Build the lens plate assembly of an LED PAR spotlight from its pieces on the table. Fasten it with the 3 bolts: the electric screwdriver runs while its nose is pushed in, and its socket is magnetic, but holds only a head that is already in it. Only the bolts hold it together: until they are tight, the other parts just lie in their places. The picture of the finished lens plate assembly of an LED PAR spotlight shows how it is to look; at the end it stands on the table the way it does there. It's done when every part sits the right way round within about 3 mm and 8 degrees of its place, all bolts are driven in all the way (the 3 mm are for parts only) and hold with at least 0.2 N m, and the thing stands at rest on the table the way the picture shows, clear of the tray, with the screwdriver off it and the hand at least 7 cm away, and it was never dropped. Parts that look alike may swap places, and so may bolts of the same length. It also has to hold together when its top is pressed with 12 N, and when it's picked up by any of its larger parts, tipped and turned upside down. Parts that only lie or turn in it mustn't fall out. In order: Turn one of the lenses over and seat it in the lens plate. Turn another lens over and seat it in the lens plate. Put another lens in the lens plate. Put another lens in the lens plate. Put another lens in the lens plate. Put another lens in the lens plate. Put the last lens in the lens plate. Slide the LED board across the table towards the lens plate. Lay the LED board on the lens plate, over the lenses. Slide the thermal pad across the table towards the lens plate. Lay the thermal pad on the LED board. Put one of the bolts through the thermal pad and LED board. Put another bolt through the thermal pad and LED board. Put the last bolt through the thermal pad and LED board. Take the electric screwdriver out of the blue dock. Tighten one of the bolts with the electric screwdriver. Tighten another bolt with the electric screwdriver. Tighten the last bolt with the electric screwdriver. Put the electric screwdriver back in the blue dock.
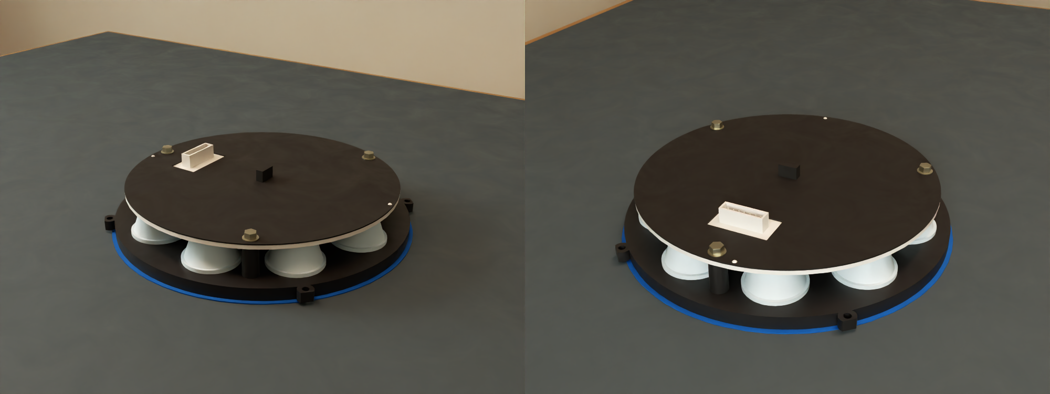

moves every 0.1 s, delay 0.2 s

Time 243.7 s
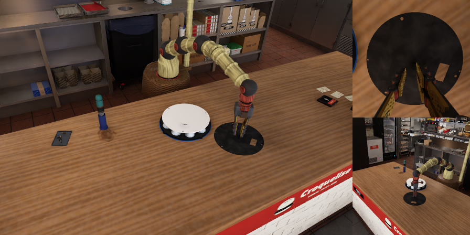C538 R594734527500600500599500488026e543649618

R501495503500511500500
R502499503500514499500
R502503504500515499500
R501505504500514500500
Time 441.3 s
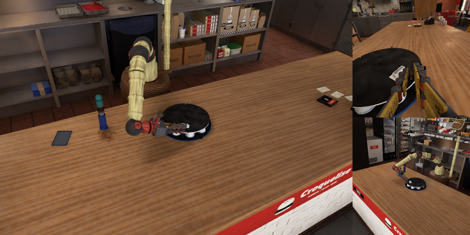C538 R516726522582535545547502412013e457653585

R500500502
R500501501
R500501500
hold
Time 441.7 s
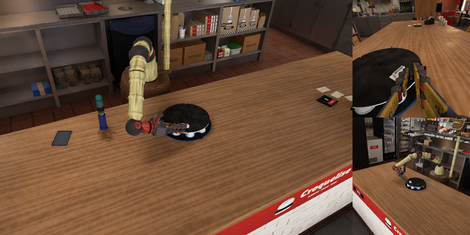C538 R516727522582535545547502412013e457654585

R501499501
hold
hold
hold
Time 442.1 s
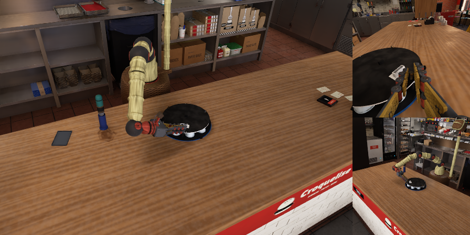C538 R516727522582535545547503412013e457654585

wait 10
R500498502
R499499502
hold
R499499502
R499499502
R499499501
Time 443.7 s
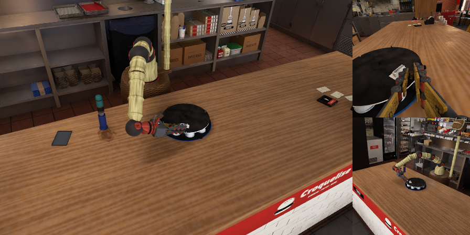C538 R516728522582535545547502412013e457654585

hold
hold
hold
hold
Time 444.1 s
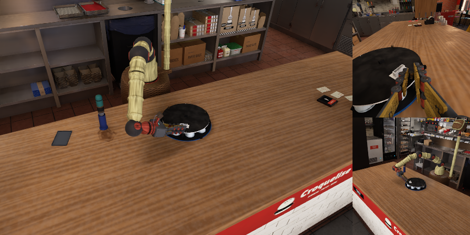C538 R516728522582535545547502412013e457654585

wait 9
R500498501499500500514
R500498501499500500508
hold
hold
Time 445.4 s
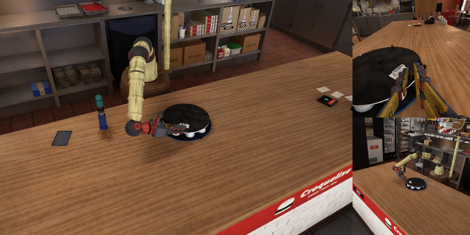C538 R516728522582535545547502412013e457654585

hold
hold
hold
hold
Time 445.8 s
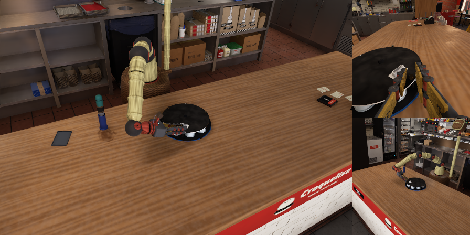C538 R515728522582535545547502412022e457654585

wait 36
R500498502
R499496502
R496492501500499500538
R490485500499498501500
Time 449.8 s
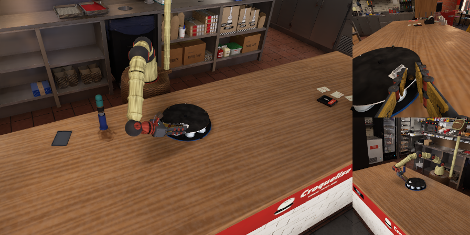C538 R515728522582535545547502412022e456654585

R484479500498497504500
R476472500496496506500
R469470501494494508500
R463470503493492510500
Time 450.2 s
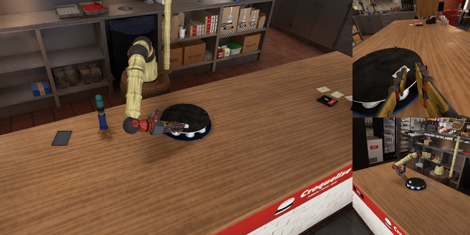C538 R510722522580539547550502413023e454649587

R460472505492491511500
R457474507491490512500
R455475507490490512500
R455476507490489511500
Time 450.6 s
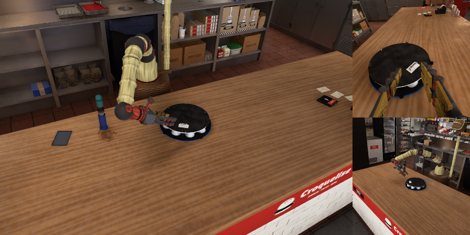C538 R494710524568554550559501419058e451640591

R455478507490489511500
R456481507490490511500
R457481508489490511500
R457480508488489510500
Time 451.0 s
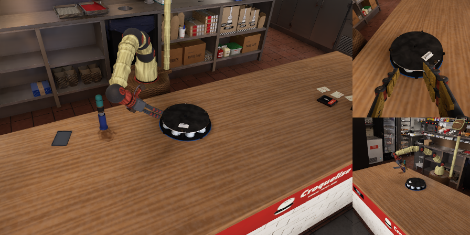C538 R473700527548573549570501429060e447631597

R457479508488489510500
R456481509488490510500
R455483511488490509500
R455484510488490508500
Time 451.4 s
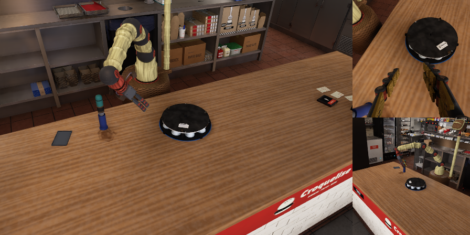C538 R457693530533584542579500438060e445620607

R455484508487490508500
R453484508486489508500
R450485509485489508500
R449489509485489508500
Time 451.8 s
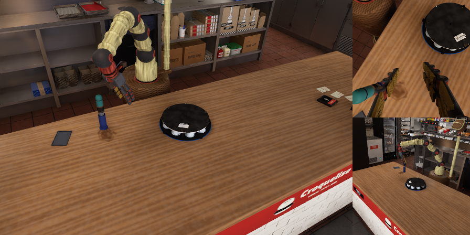C538 R438687534518594529586500449060e443609619

R451492510485490507500
R457495509486491506500
R464497508488492505500
R474499506492494504500
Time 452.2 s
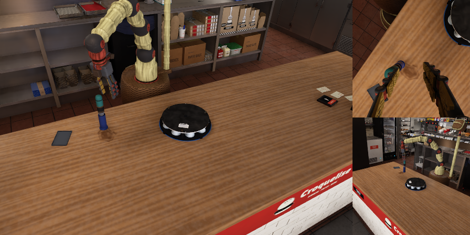C538 R417684538505599511593499463060e440601634

R484500504495496503500
R493499502
R498498502499499501500
hold
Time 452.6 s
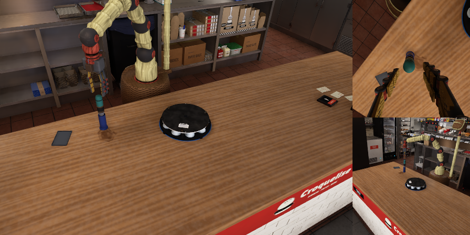C538 R407684540500600500595500470060e440598640

hold
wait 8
R501499501
R500502501
R500506501
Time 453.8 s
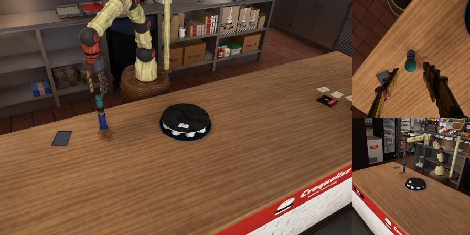C538 R407684540499600500595501470060e440598640

R500511502
R500515502
R499519502
R498521502
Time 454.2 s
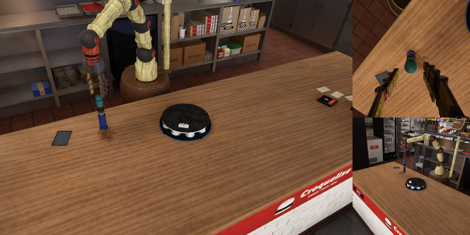C538 R407688540499600500595501470060e439599639

R499521502
R500519502
R501515503
R501510502
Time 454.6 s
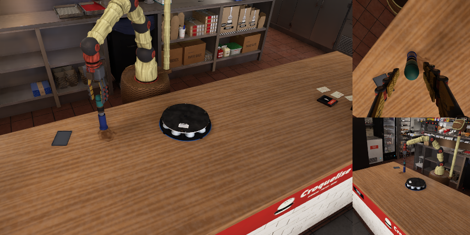C538 R407697541499600500595501470060e439601637

R501505502
R501502502
hold
hold
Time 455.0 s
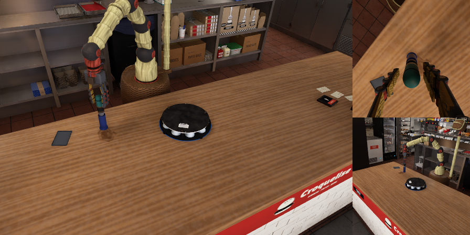C538 R407702541499600500595501470060e438601637

R500498501500500499460
R500498501500500499460
R500498501500500500460
hold
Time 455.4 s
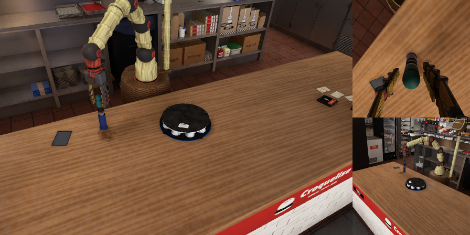C538 R407702541500600500595500470060e438601637

R501498502499500500460
R501499502499500500460
R500499502500500500463
hold
